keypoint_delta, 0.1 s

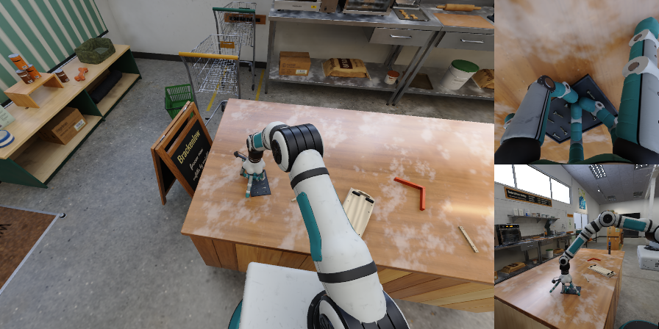R 28 898 626, -5 100 0, 99 5 9, 6, tips 0 -10 131, 110 -35 132, 7 9 132, -7 9 132, -111 -36 131. Base. Camera 900, 0 78 62, 100 0 0

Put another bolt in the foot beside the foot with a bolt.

R500499500505501500496501500t500501499i497501503m499499499r501499499l506501505 B500500500
